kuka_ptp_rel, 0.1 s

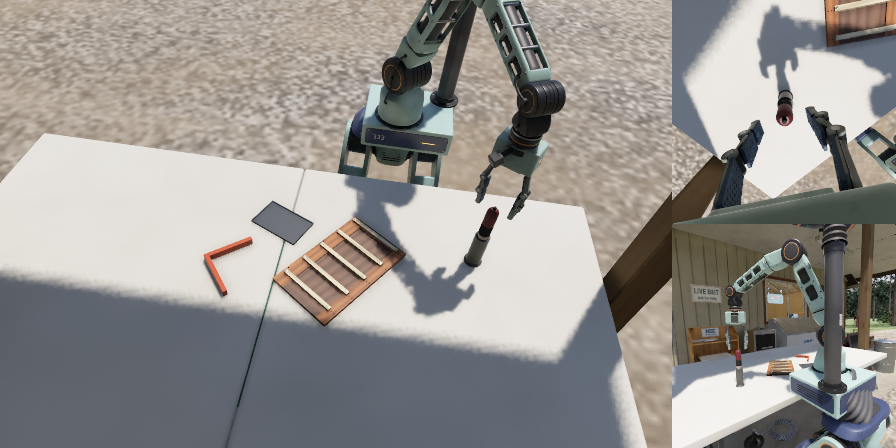R joints -45 18 -16 99 4 63 58, 436 247 226, 4 -1 -100, -50 -87 -1, 70. Torso joints 280. Base. Camera 1290 -49 1035, -66 -6 -75, -15 99 5

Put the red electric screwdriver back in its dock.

PTP_REL {A1 -0.01, A2 -0.32, A3 0.01, A4 -0.77, A5 -0.13, A6 1.09, A7 0.11}
